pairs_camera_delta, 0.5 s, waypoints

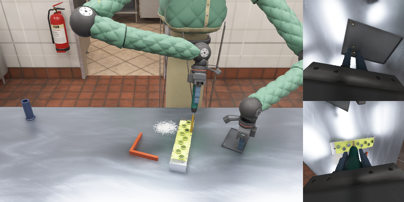R 198 -5 1219, -8 98 16, 0 16 -99, 34. L 406 202 1236, 0 83 56, 47 -49 73, 15. Base. Camera 877, 0 -83 -56

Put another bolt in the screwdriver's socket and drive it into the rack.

R: position x=+0 y=-1 z=+0 rotation rx=-0.1 ry=+0.0 rz=+0.0 grip=-34 | L: position x=+0 y=-3 z=+0 grip=-8 | base forward=+0 left=+0 turn_left=+0.0
